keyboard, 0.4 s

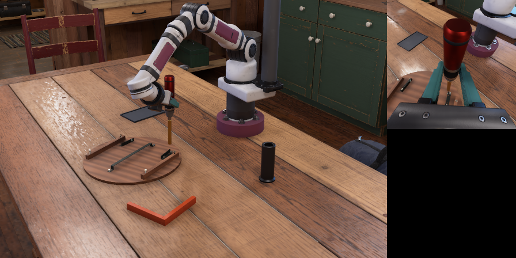R -83 572 1448, 26 52 81, 94 4 -33, 30. Camera 1509, -1 41 91, 100 2 0

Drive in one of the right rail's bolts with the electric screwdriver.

> d1 k1 l1 x30
